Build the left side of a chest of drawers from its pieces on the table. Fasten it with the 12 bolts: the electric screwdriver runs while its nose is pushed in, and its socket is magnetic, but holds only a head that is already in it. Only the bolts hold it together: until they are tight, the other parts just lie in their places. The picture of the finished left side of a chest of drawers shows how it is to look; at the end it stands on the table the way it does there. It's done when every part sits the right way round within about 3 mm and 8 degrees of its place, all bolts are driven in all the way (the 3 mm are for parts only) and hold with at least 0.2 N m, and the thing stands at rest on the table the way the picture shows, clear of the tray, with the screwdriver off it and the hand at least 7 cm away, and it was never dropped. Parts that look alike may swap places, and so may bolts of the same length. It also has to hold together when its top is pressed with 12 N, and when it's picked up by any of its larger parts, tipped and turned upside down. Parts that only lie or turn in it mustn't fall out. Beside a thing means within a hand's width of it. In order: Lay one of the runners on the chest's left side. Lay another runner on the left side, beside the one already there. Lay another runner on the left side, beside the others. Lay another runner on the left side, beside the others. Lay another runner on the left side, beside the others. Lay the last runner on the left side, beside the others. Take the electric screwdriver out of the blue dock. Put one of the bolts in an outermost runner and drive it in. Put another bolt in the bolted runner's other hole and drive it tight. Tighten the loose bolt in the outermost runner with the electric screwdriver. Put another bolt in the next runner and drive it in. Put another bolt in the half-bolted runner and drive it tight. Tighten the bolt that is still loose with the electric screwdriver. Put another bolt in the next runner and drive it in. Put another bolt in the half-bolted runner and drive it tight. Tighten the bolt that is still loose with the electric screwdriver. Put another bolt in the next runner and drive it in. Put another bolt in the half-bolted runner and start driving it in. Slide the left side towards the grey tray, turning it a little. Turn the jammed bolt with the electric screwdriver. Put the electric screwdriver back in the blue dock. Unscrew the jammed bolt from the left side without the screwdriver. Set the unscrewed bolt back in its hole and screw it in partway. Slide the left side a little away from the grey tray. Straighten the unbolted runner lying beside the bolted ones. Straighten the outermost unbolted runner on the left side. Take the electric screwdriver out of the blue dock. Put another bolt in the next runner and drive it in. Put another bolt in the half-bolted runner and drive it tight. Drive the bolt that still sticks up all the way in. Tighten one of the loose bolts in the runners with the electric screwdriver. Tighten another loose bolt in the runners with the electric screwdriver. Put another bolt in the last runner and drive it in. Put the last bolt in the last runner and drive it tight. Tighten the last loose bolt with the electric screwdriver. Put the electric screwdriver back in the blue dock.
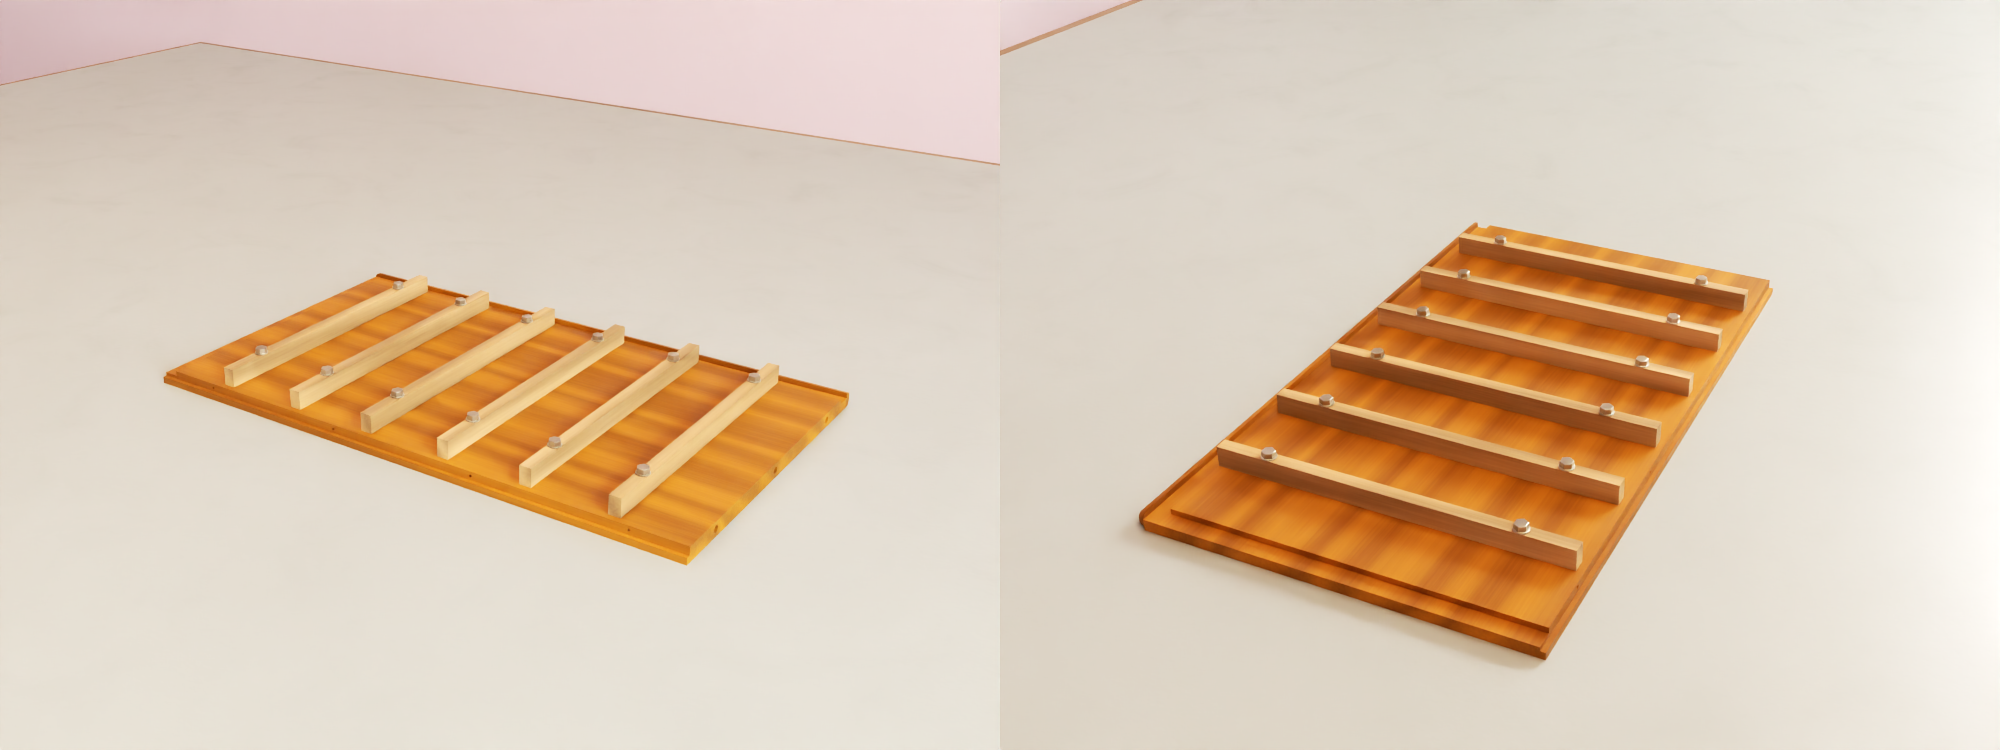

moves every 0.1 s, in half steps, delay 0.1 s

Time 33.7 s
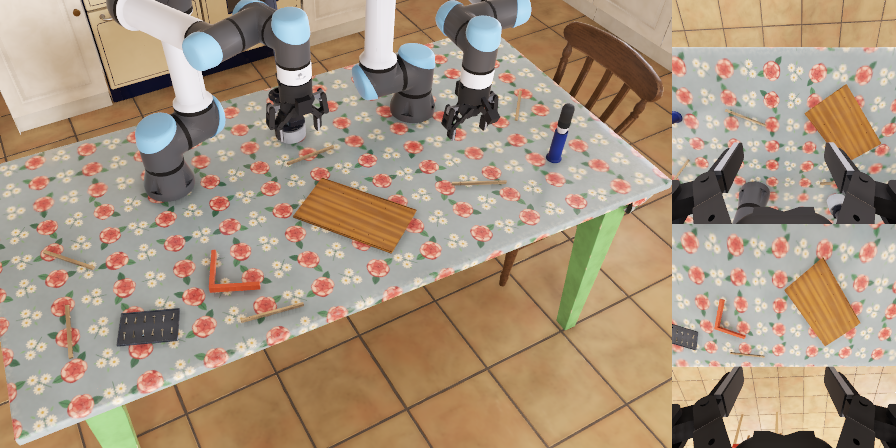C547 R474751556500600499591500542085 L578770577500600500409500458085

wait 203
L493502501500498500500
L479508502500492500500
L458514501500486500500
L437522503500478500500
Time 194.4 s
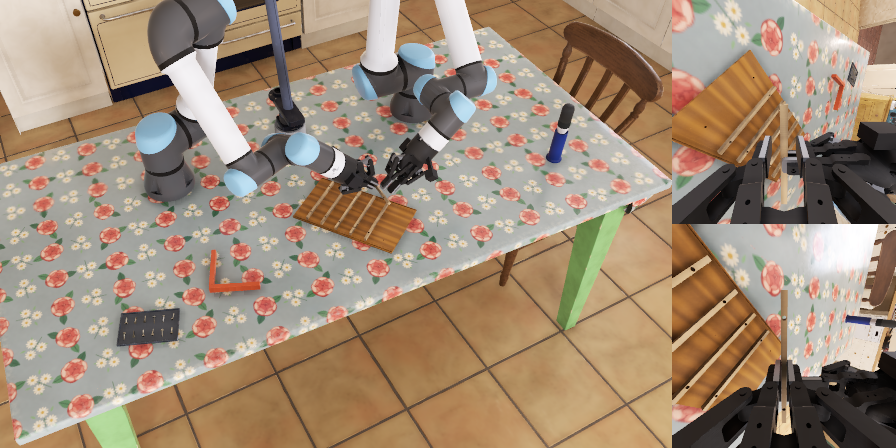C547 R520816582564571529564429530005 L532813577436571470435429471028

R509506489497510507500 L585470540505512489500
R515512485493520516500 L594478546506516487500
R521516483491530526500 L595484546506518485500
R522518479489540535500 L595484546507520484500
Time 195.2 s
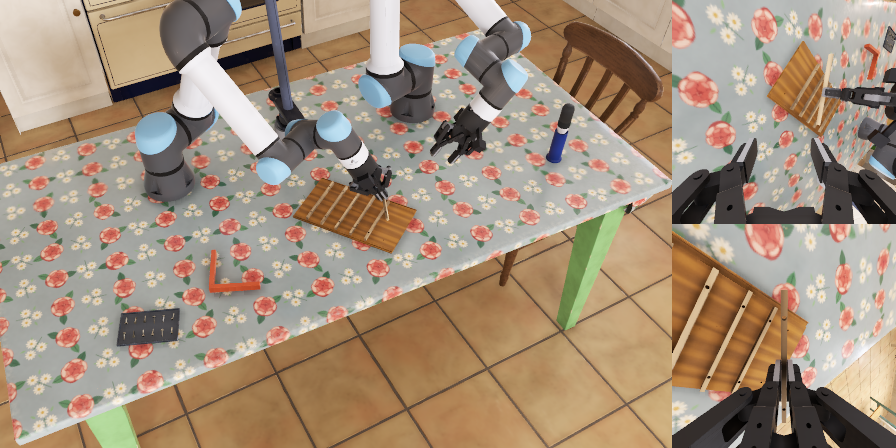C547 R527822575542591502591458501005 L571803595446583488418445484060

R520522478507550544500 L595486546505524478500
R520530480508546541500 L597484547503524477500
R519538482510538533500 L597484547503524477500
R515544487506524520500 L600484546502526477500
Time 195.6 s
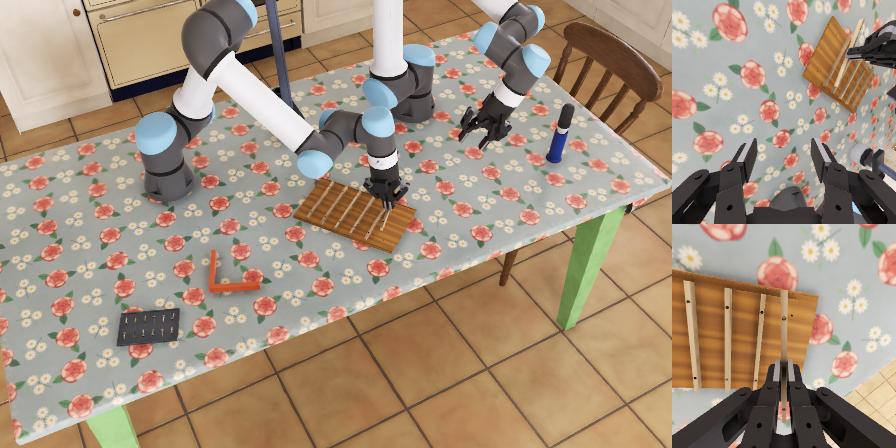C547 R532827570509600497593490465005 L591799606458591498409458498060

R510544491503510508500 L597484547501526478500
R506536496 L597484547501524478500
R503526499 L595486546498522479500
R500516500 L595486546498522479500
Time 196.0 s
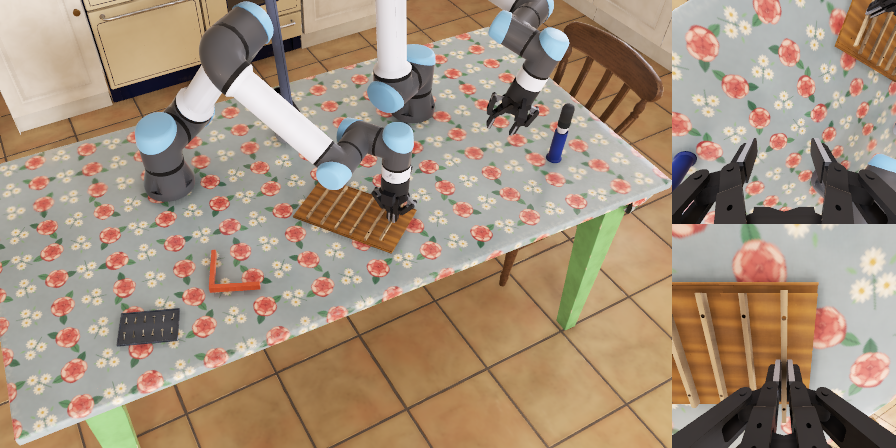C547 R534837568499600500589500454005 L613796616473596503405473515060

L597486547498522479500
L597486547495520481500
L595486546495520482500
L597486547496518483500
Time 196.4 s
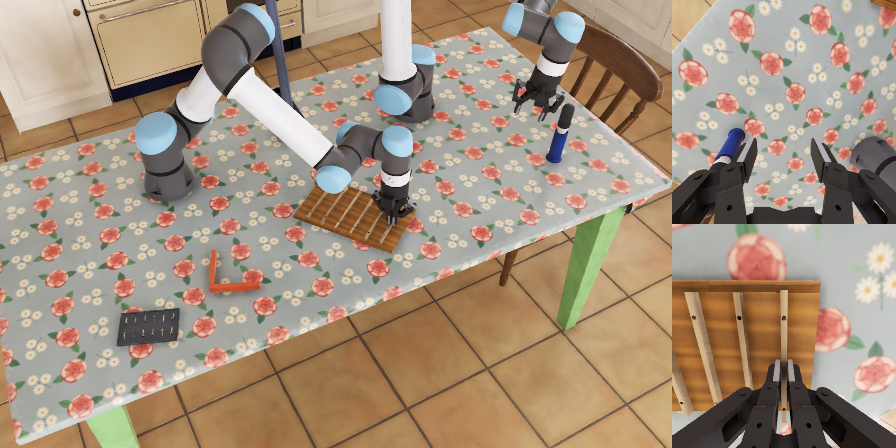C547 R534839568500600500589500454005 L634792626487599503406486531060

L596486545496516485500
L589486541497512488500
L582488538498510490500
L560494528499508493500
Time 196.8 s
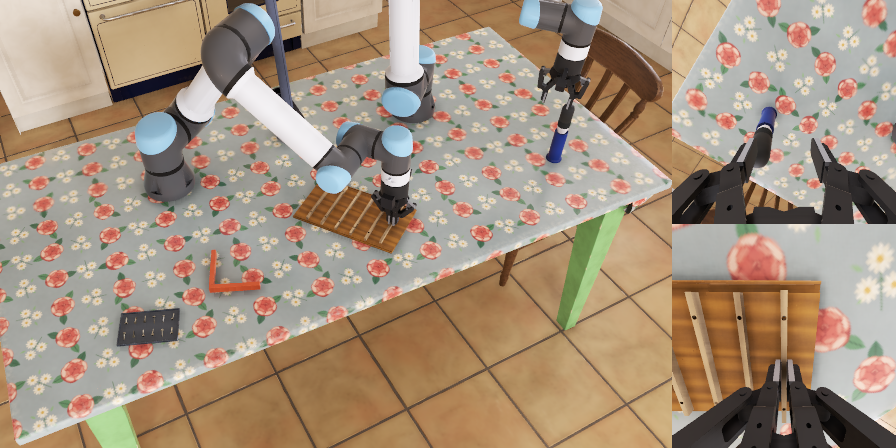C547 R534839568500600500589500454005 L654789636497600500410497543060

L539500520
L520502509
L507502503
hold
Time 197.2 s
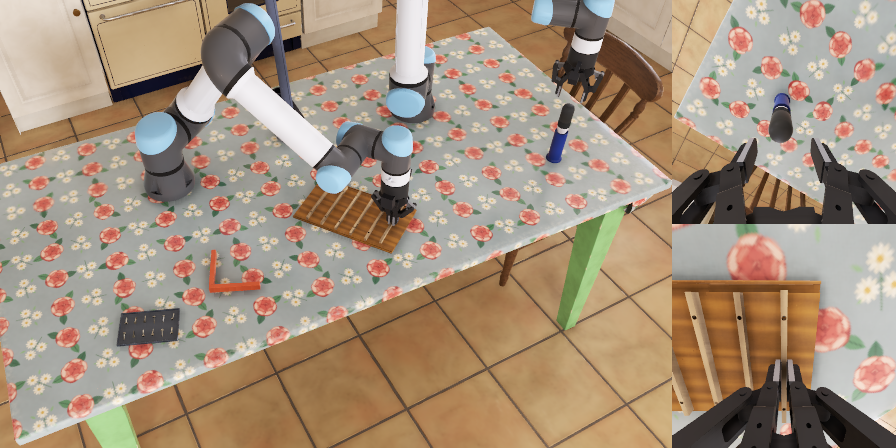C547 R534839568500600500589500454005 L664788641500600500411500546060

hold
hold
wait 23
R500502500
R498506499
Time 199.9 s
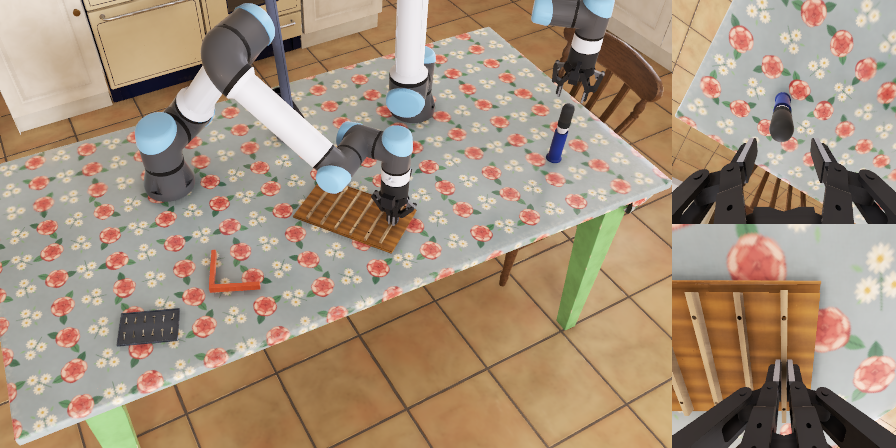C547 R534839568500600500589500454005 L664789641500600500411500546060

R498508499
R499508497
R501506498
R500506500
